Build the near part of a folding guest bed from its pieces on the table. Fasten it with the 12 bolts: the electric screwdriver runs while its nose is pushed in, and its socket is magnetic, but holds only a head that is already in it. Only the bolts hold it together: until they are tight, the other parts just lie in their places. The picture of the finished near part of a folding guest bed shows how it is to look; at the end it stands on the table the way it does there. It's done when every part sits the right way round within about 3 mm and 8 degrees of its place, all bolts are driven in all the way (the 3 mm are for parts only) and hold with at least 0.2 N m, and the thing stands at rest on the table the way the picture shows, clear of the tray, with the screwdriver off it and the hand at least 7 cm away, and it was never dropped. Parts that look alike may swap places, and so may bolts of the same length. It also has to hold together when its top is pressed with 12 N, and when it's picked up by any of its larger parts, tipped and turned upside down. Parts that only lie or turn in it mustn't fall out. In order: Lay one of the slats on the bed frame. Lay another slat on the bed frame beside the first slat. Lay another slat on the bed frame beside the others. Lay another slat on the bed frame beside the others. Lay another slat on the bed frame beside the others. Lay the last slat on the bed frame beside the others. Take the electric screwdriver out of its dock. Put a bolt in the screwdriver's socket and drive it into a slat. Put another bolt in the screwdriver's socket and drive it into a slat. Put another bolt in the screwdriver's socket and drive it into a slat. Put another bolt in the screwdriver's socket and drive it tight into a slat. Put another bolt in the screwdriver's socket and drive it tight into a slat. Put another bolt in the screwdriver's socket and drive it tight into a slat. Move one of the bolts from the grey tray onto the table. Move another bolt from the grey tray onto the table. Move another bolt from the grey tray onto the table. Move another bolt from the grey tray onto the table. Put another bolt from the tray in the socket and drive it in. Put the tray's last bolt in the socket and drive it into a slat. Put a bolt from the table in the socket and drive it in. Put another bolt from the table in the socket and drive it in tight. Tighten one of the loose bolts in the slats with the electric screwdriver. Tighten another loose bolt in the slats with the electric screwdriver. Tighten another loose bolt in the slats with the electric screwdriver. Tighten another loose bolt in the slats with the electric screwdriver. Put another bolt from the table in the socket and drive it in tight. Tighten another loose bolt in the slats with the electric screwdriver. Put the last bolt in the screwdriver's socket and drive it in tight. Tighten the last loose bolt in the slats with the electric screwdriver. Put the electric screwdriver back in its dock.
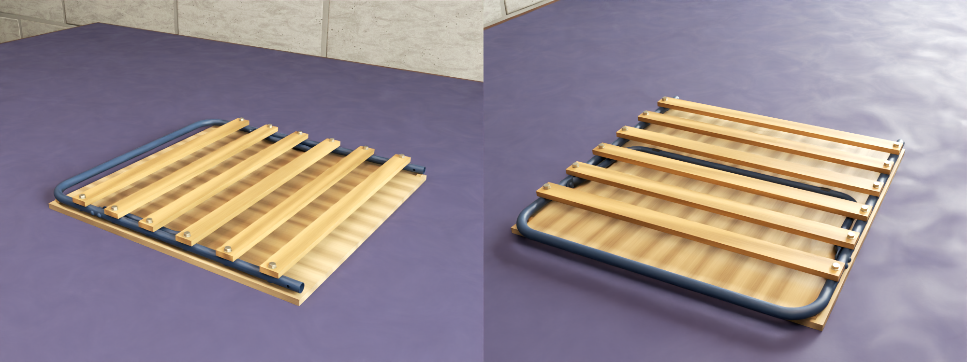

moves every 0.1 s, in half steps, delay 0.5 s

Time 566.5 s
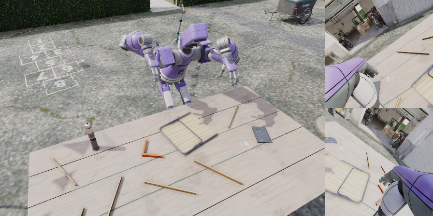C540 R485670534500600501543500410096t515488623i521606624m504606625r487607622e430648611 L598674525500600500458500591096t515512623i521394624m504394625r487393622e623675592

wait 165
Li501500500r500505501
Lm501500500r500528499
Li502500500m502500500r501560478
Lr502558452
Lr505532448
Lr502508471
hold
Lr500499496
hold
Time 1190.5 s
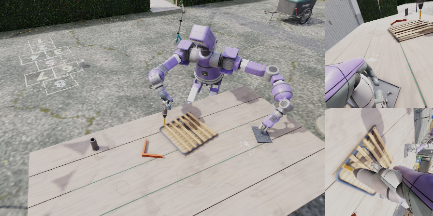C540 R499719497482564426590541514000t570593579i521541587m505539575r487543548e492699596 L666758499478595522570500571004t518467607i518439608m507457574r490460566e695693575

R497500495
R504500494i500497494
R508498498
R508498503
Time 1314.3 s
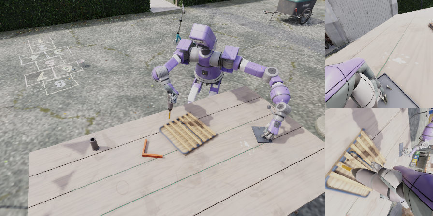C540 R507710504479563425591540508000t570593579i521539586m505539574r488543547e492706597 L666761483470595509532501595000t521456581i517452624m506456574r490460566e692695571

L506500508
L504500509
L504500509
L504500509
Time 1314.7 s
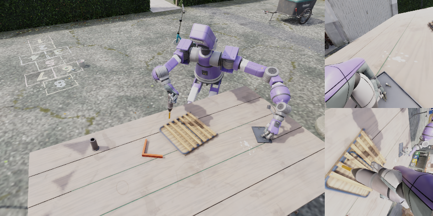C540 R507710504479563425591540508000t570593579i521539586m505539574r488543547e492706597 L667761484470595509532501595000t521456581i517452624m506456574r490460566e693694572

L503500507
L503500507
L506500508
L506500508
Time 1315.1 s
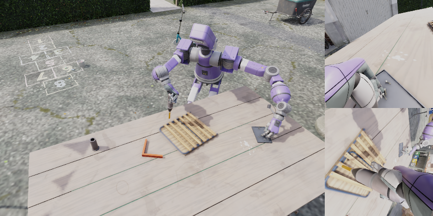C540 R507710504479563425591540508000t570593579i521539586m505539574r488543547e492706597 L668761486470595509532501595000t521456581i517452624m506456574r490460566e694693574

L504500509
L502500510
L502500510
L501500511
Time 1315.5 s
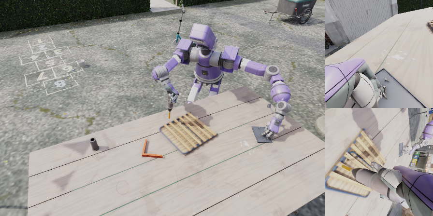C540 R507710504479563425591540508000t570593579i521539586m505539574r488543547e492706597 L669761487470595509532501595000t521456581i517452624m506456574r490460566e695693575

L500500509
L500500509
L500500509
L500498509
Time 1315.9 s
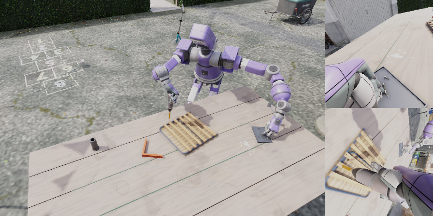C540 R507710504479563425591540508000t570593579i521539586m505539574r488543547e492706597 L670761489470595509532501595000t521456581i517452624m506456574r490460566e696692577

L498498510
L497498508
L499494507
L500488504
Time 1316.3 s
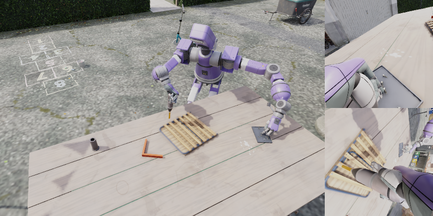C540 R507710504479563425591540508000t570593579i521539586m505539574r488543547e492706597 L670761491470595509532501595000t521456581i517452624m506456574r490460566e697691579

L498482501
L500480500
L502486499
hold
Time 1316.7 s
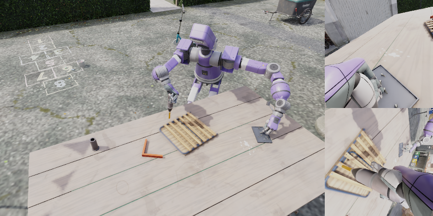C540 R507710504479563425591540508000t570593579i521539586m505539574r488543547e492706597 L670761493470595509532501595000t521456581i517452624m506456574r490460566e698691580

hold
hold
hold
hold
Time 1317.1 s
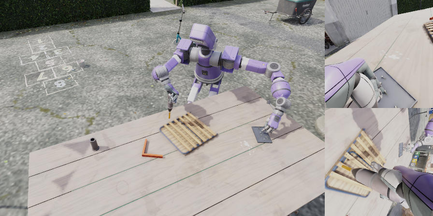C540 R507710504479563425591540508000t570593579i521539586m505539574r488543547e492706597 L670757493470595509532501595000t521456581i517452624m506456574r490460566e698690581

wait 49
L503498488
L506498466
L510500451
L513502447
L511506462
L507512481
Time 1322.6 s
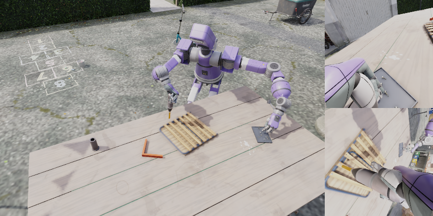C540 R508710504479563425591540508000t570593579i521539586m505539574r488543547e492706597 L670757492470595509532501595000t521456581i517452624m506456574r490460566e698690580

L504514494
L502512499
L500510500
L500508500
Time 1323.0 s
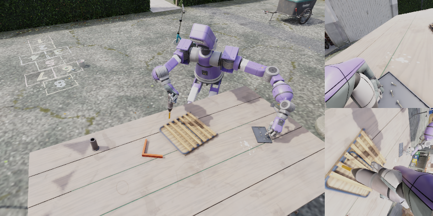C540 R507710504479563425591540508000t570593579i521539586m505539574r488543547e492706597 L672757482470595510532501595000t521456581i517452624m506456574r490460566e692694571

L500506500
L503504501
L504502505
L505502506
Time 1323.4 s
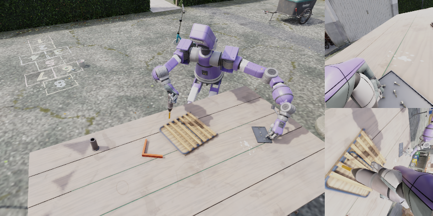C540 R507710504479563425591540508000t570593579i521539586m505539574r488543547e492706597 L672760481470595509532501595000t521456581i517452624m506456574r490460566e691696570

L506500508
L504500509
L503500507
L502500508
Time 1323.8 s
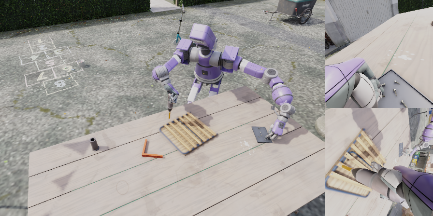C540 R507710504479563425591540508000t570593579i521539586m505539574r488543547e492706597 L673761481470595509532501595000t521456580i517452624m506456574r490460566e691696570

L500500509
L501500511
L500500509
L500498509
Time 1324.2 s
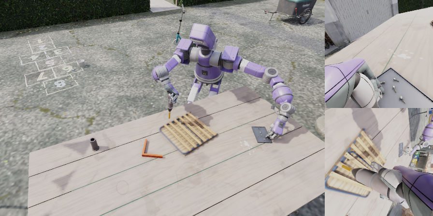C540 R507710504479563425591540508000t570593579i521539586m505539574r488543547e492706597 L674761483470595509532501595000t521456580i517452624m506456574r490460566e692695571

L501498511
L502500510
L502496508
L500490504
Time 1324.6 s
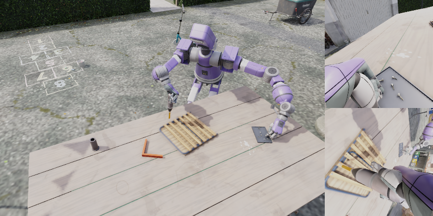C540 R507710504479563425591540508000t570593579i521539586m505539574r488543547e492706597 L674761485470595509532501595000t521456580i517452624m506456574r490460566e693694573

L501484502
L500480500
L500484500
L499492498
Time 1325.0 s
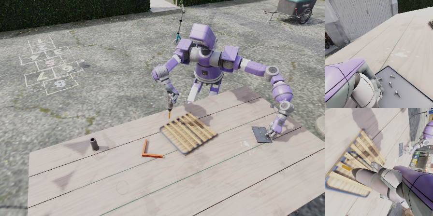C540 R507710504479563425591540508000t570593579i521539586m505539574r488543547e492706597 L674761487470595509532501595000t521456581i517452624m506456574r490460566e694693575

hold
hold
hold
hold
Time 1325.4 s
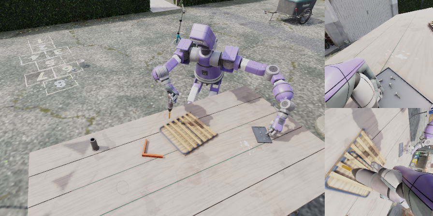C540 R507710504479563425591540508000t570593579i521539586m505539574r488543547e492706597 L674757487470595509532501595000t521456581i517452624m506456574r490460566e695692576

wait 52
L501498502
L506488499
L515476495
L523464493
L525458492
L523458493
L522464494
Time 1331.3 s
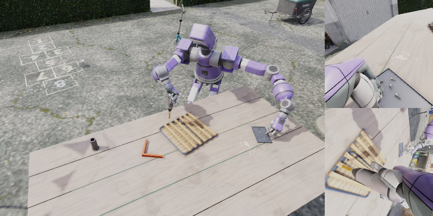C540 R507710504479563425591540508000t570593579i521539586m505539574r488543547e492706597 L674757487470595509532501595000t521456581i517452624m506456574r490460566e695692576

L514478496
hold
hold
hold
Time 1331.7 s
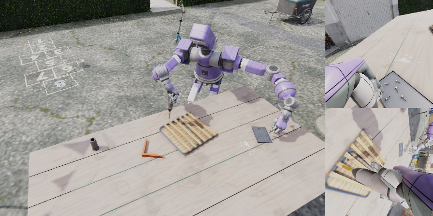C540 R507710504479563425591540508000t570593579i521539586m505539574r488543547e492706597 L679749485470595509532501595000t521456580i517452624m506456574r490460566e695692575

hold
Lt500500501i500498501
Lt499501513i498486503
Lt497514535i497467504
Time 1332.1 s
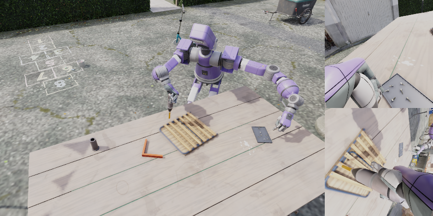C540 R507710504479563425591540508000t570593579i521539586m505539574r488543547e492706597 L681745484470595509532501595000t521456580i517452624m506456574r490460566e694692574

Lt495541541i498452500
Lt496552527i500455496
Lt498539509
Lt499519499
Lt499507498
hold
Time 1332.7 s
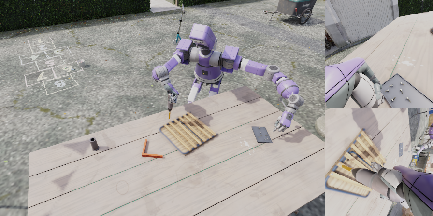C540 R507710504479563425591540508000t570593579i521539586m505539574r488543547e492706597 L681745484470595509532501595016t518470615i514421629m506456574r490460566e694692574

Lt500496501i500503501
Lt500489501i500508501
Lt500486500i499512501
Lt500488496i500510500
